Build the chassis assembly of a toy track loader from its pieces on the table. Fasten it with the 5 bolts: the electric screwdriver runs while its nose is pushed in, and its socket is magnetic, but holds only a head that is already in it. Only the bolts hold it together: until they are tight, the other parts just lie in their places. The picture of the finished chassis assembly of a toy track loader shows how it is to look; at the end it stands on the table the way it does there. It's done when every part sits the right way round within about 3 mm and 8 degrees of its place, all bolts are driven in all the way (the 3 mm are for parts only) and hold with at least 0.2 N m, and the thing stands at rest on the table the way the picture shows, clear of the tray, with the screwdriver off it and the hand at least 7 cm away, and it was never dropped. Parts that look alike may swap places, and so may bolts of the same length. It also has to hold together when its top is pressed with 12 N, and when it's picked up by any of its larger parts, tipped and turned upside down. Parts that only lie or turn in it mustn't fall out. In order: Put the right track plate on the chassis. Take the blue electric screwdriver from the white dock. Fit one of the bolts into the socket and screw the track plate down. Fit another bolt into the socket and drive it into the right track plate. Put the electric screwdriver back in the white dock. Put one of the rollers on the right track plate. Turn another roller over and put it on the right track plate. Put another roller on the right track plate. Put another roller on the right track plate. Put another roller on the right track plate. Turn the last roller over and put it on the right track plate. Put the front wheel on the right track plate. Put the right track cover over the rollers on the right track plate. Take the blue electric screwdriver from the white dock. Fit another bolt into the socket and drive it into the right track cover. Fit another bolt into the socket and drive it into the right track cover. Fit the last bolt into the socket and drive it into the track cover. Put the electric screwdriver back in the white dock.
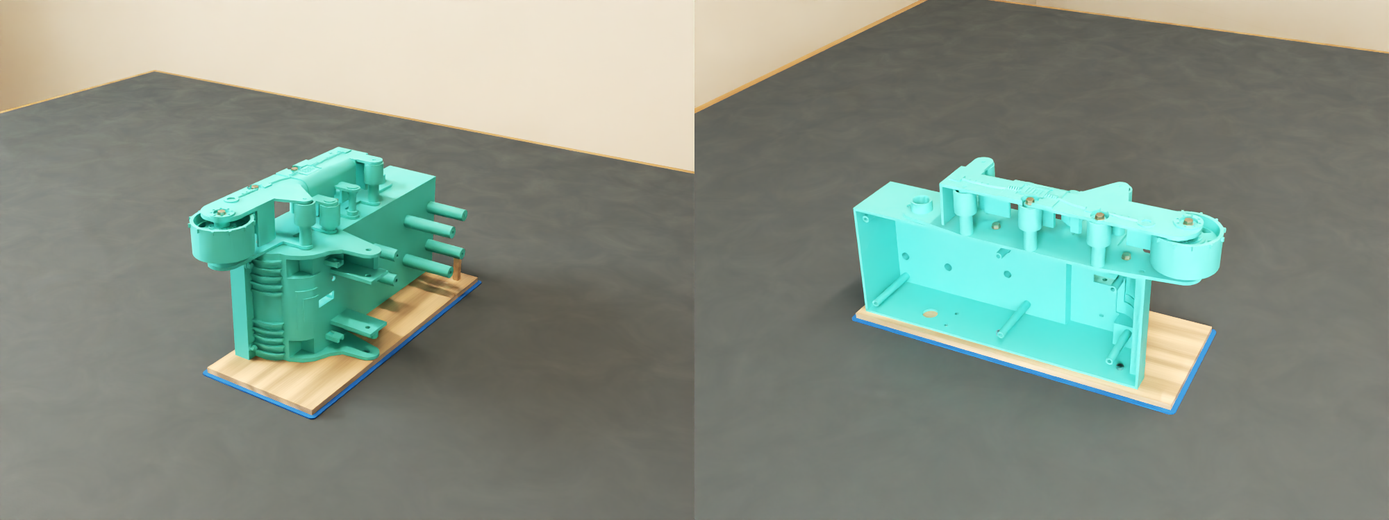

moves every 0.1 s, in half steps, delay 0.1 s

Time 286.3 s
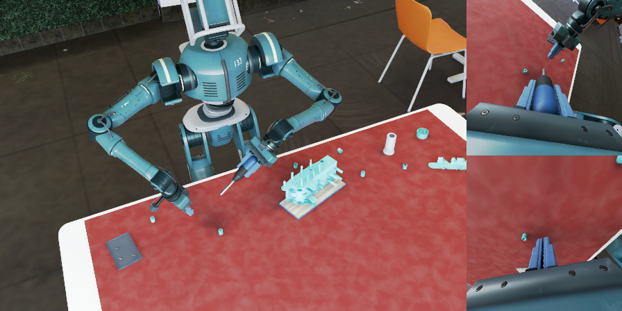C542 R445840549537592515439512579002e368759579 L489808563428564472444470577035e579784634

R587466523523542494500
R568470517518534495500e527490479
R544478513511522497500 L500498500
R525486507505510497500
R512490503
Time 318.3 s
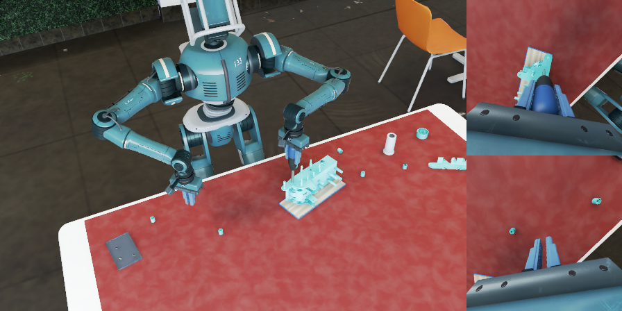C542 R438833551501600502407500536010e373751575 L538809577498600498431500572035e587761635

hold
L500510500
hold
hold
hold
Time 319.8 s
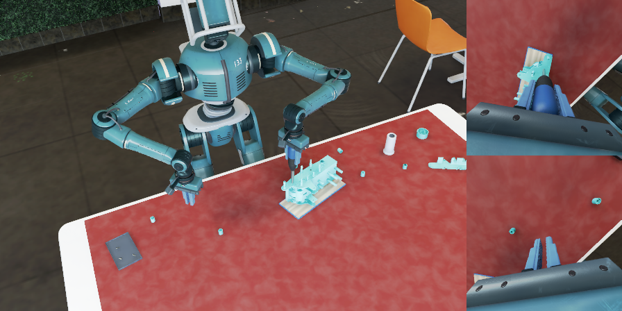C542 R438833551501600502407500536010e373751575 L538810577498600498430500572035e587761635

hold
hold
Le492540500
hold
hold
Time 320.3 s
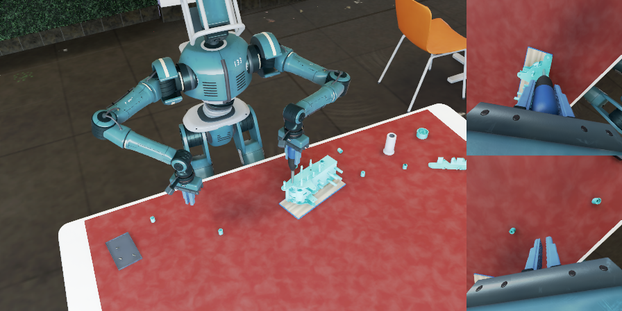C542 R438833551501600502407500536010e373751575 L538810577498600498430500572035e587764635

hold
hold
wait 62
E503501
E521504
E548510
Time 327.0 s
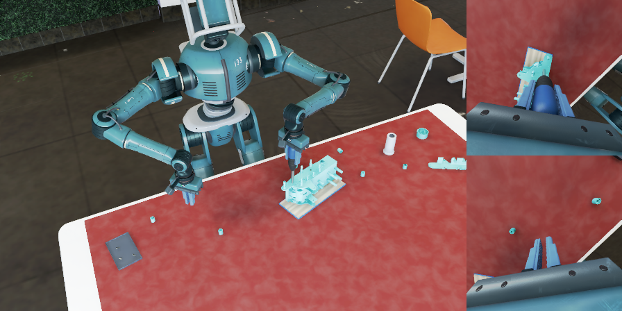C542 R438833551501600502407500536010e373751575 L538810577498600498431500572035e586766635

E571514
E576515
E557511
hold
hold
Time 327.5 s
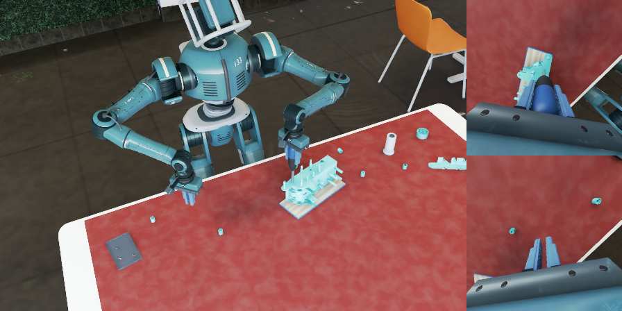C542 R438833551501600502407500536010e373751575 L538810577498600498431500572035e586766635

hold
hold
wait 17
L500502500
L500494500
L502480501
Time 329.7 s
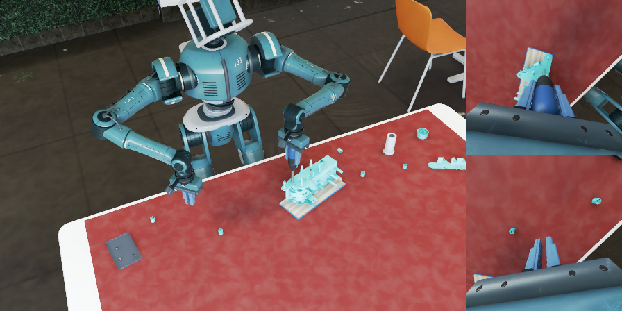C542 R438833551501600502407500536010e373751575 L538809577498600498431500572035e586766635

L505468504
L515450511501498498500
L529450521e517470520
Re500504500 L554460532500496500500e535460548
L575472543500496500500
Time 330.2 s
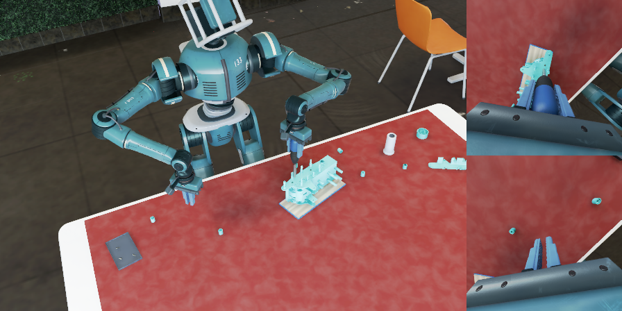C542 R438833551501600502407500536010e373751575 L541801579499600499430500571035e588762637

L587482551500494500500
L593484553500494500500
L596484552500494500500
L596486555503494500500
L596490558503494500500
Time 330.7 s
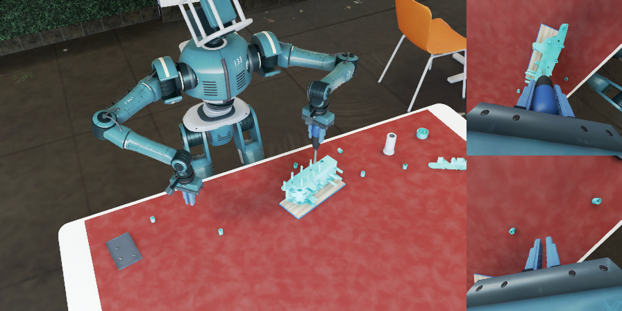C542 R439833551501600502407500536010e373751575 L566795593498600498426500567035e600756662

L596496558500494500500
L594498554500494500500
L593498553501492498500
L591500552501492498500
L593502553500494500500
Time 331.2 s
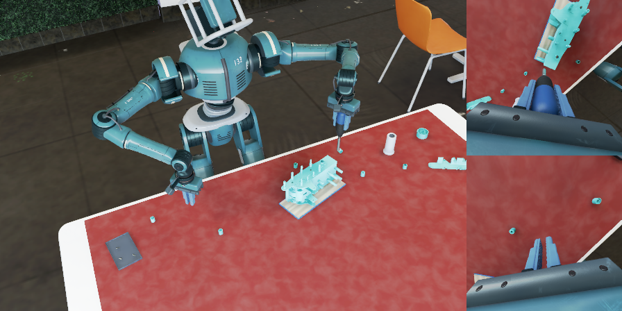C542 R439833551501600502407500536010e373751575 L591795608498600499422499563035e602755682

L596504555500494500500
L596506558500494500500
L595508557501494498500
L593510553501494498500
L593514553500494497500
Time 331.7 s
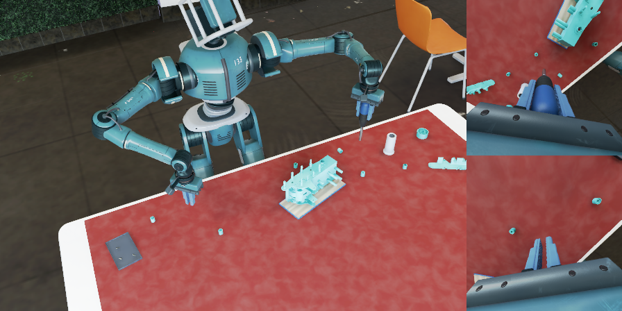C542 R439833551501600502407500536010e373751575 L614797622498600499419499559035e601753694

L593518556498494499500e495504524
L592520557500494500500
L590522556500492500500
L584526551501494498500
L571532545501496498500
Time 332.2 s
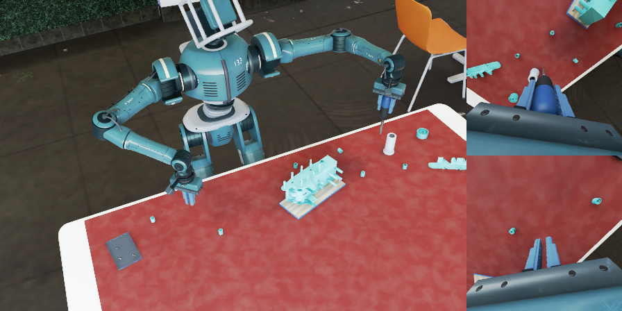C542 R439833551501600502407500536010e373752575 L641803638498600499416499553035e599754699

L554534532501496498500
L536532519
L517522507
L505514504
hold
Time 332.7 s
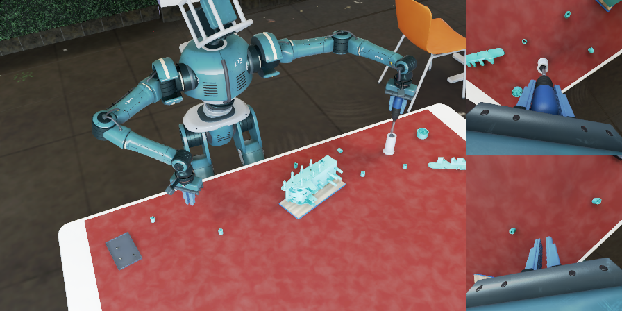C542 R439833551501600502407500536010e373752575 L651810644498600499415499552035e600755697

hold
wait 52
L500498500
L501502498
L501510498
L500524497
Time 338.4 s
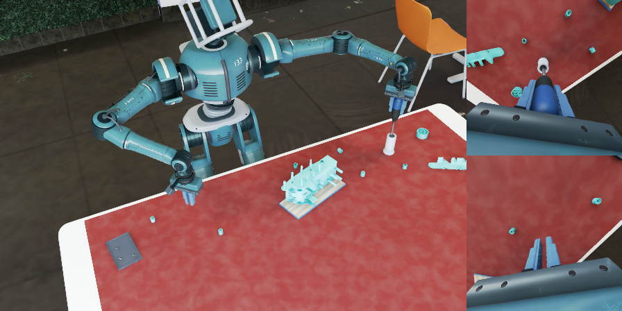C542 R439833551501600502407500536010e373752575 L651811644499600500414499552035e600755697

L500536497
L501552498
L500560500
L500560500
L500550500
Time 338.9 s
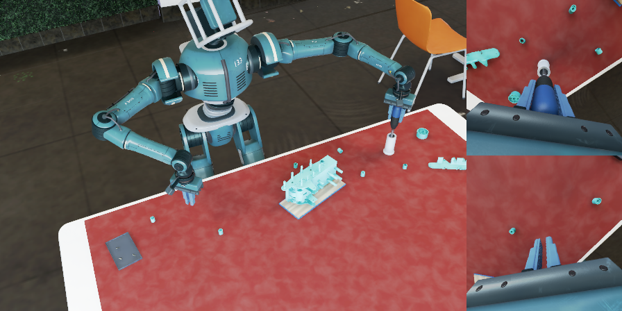C542 R439833551501600502407500536010e373752575 L652823643498600500414499552035e600757696

L500536500
L500524500
L500516500
L498512499
L498506499
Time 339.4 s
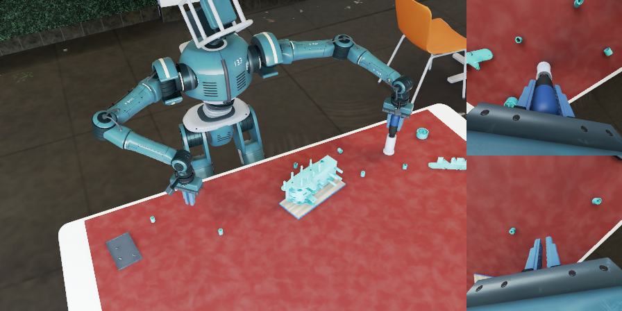C542 R439833551501600502407500536010e373752575 L652833643498600500415499552035e600759694

L500502500
hold
hold
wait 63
R497500500 L500500500500500500519
R489504502
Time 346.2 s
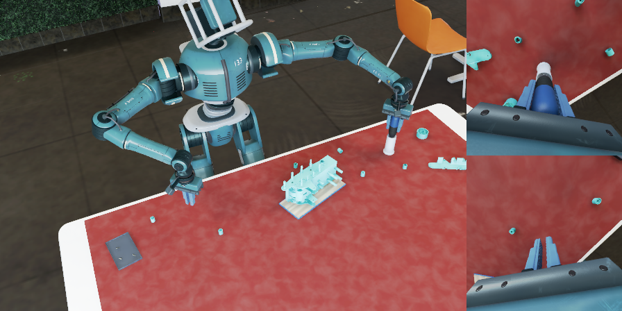C542 R439833551501600502407500536010e373752575 L652834643498600500415499552035e600760694

R478508504500500500507
R456514510500502500500 L498494499
R433522513500504500511 L498484499
R413528518500504500500 L500464500
R400530519500504500504 L502448501
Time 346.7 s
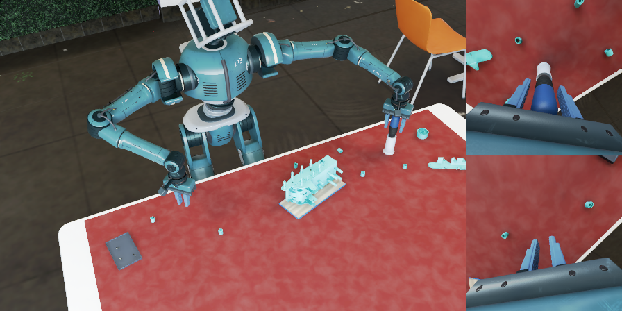C542 R430836553501600502407500537025e366753580 L652833643498600500415499552054e600759694

R396536521500504500500 L500432497
R397546522500504503500 L494426495
R408556517500504503500 L479428485
R423562513500504500500 L464440471
R446560510 L447456454
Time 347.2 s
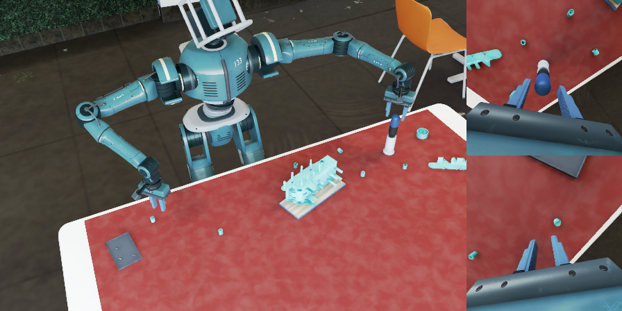C542 R404847558500600503409499541029e352756597 L650816642499600499414499552054e600756697

R468552506 L435472443501500498500
R486536502 L432484441
R497522500 L438492445
R501508498 L457496461
L473498476e501496491
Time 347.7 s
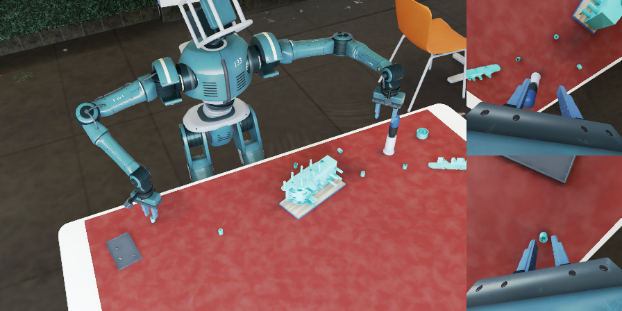C542 R396858560501600503409500541029e351758598 L634808628500600500414500552054e600756695

R500500500 L488498489
hold
hold
hold
hold
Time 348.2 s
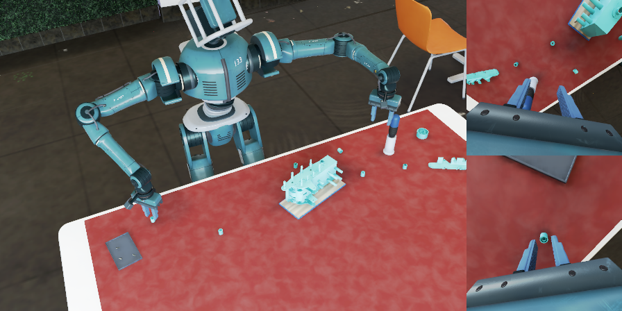C542 R396859560501600503409500541029e352757597 L631808625500600500414500552054e601756693

hold
L500500500
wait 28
R500504500
R501508498
R501512498
R500516497
R500518500
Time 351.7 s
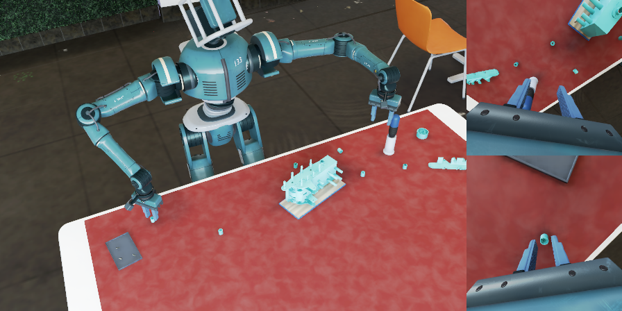C542 R396861559501600503409500541029e352758597 L631808625500600500414500552054e601756693

R500518500
R500514500
hold
hold
R500500500500500500471
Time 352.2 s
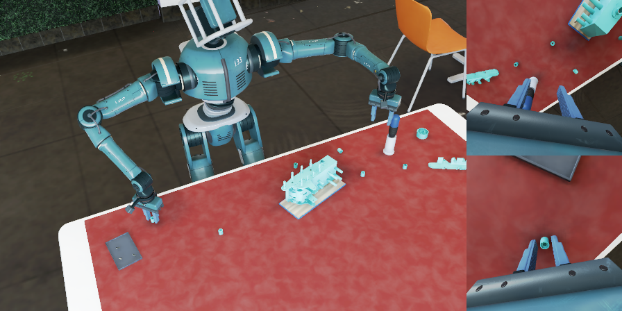C542 R396864559501600503409500541029e353759595 L631808625500600500414500552054e601756693

hold
hold
hold
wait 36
R500498500
R499494502
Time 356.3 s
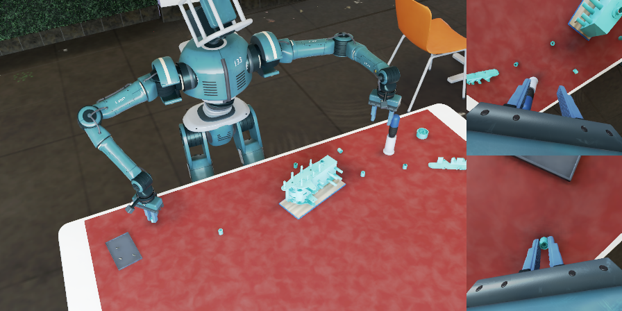C542 R396864559501600503409500541016e354759595 L631808625500600500414500552054e601756693

R499480502
R499466502
R498454499
R498450499
R499456502
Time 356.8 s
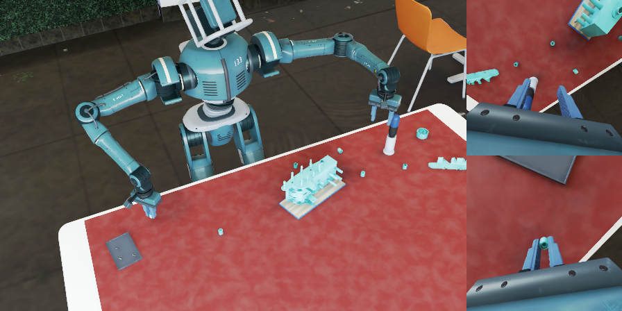C542 R395856559501600502409500542016e351757598 L631808625500600500414500552054e601756693

R500468500
R500482500
R500494500
hold
hold
hold
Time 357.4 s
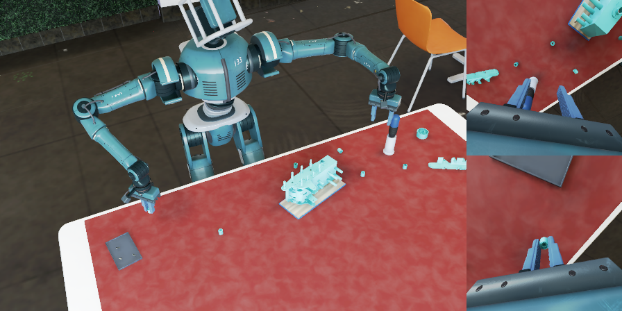C542 R395850560501600503409500542016e349756602 L631808625500600500414500552054e601756693

R500500500
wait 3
B500504500
B500509500
B500516500
B500521500
B500526500
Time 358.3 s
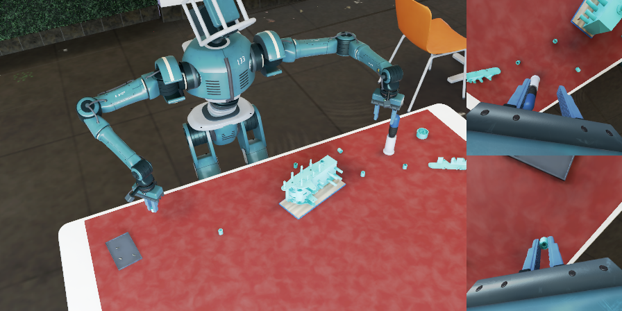C542 R400850561501600503409500542016e352756603 L635808627500600500414500552054e604756694

B500530500
B500533500
B500536500
B500537500
B500536500
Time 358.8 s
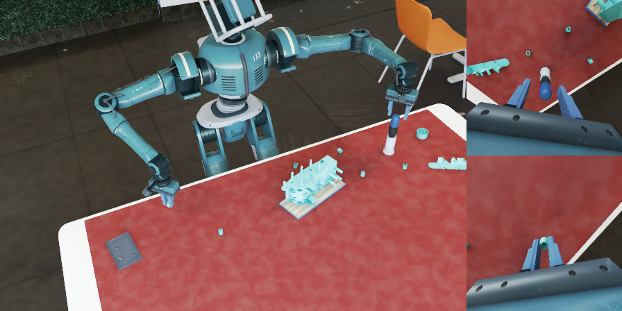C542 R415850567501600503409500542016e367756609 L651808633500600500414500552054e619756700

B500534501
B501533501
B501530500
B500525500
B500520500
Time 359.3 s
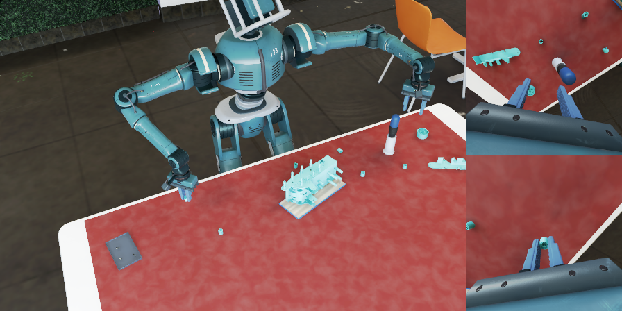C542 R432850573501600503409499541016e384756615 L667808639499600500414500552054e636756706

B500514500
B500508500
hold
hold
hold
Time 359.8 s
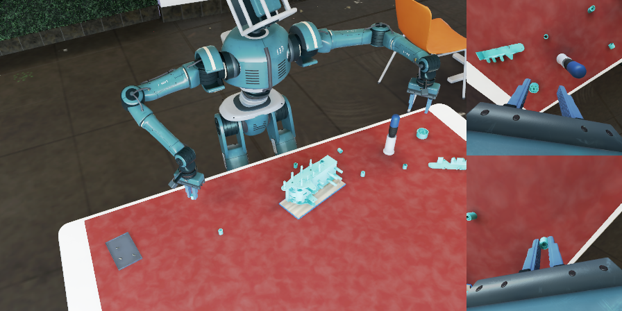C542 R437850575501600503409500541016e390756617 L672808641499600500414500552054e642756709

hold
hold
hold
hold
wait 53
R509498501
